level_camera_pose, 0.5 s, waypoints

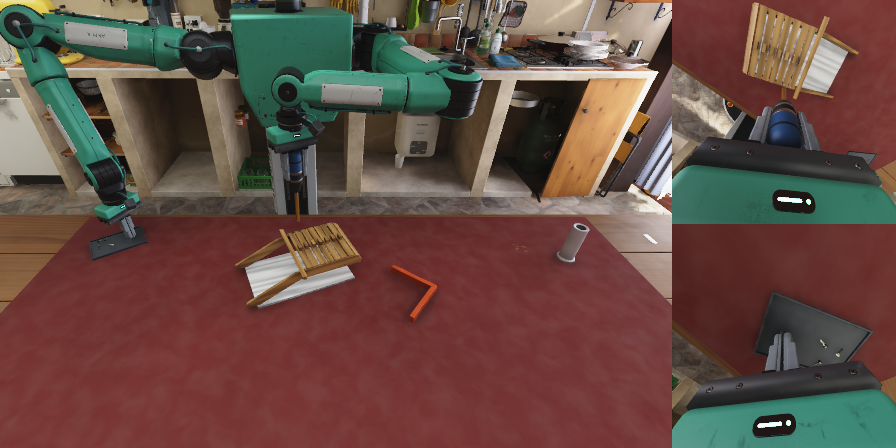R -633 684 864, 0 100 0, -42 0 -91, 2. L -99 430 792, 0 100 0, -85 0 -52, 36. Base. Camera 700, 0 60 80, 100 -1 0
R342671466500600500458500409002 L475607448500600500415500448036 B500500500

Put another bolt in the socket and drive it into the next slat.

R350663465510599506466509406000 L462603460500600500415500448000
